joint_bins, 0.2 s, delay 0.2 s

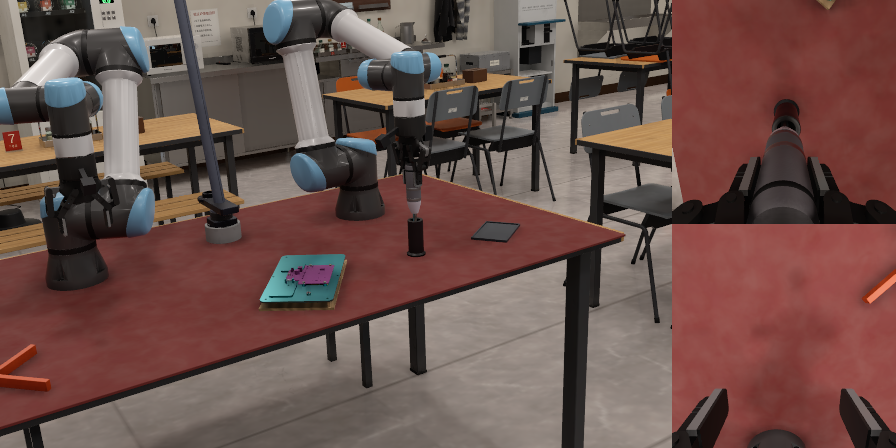R joints -28 -27 128 101 90 -28, 378 -437 986, 0 -1 -100, 0 -100 1, 81. L joints -7 -12 122 111 89 -97, 460 333 967, 2 0 -100, -100 0 -2, 36. Camera 1955 -729 1427, -83 47 -30, 50 86 -6

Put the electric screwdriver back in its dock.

128 128 128 128 128 128 241 128 128 129 129 128 128 0
